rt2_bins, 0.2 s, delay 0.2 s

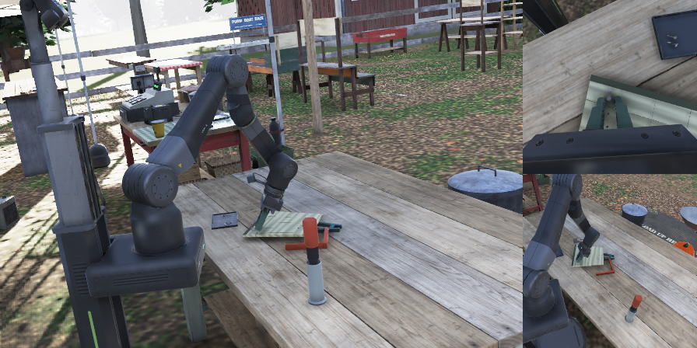R 334 313 36, -48 0 -88, 1 100 0, 16. Base. Camera 412 -1543 740, -3 96 -27, 99 -1 -11

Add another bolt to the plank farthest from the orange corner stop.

0 128 128 129 129 129 128 224 128 128 128
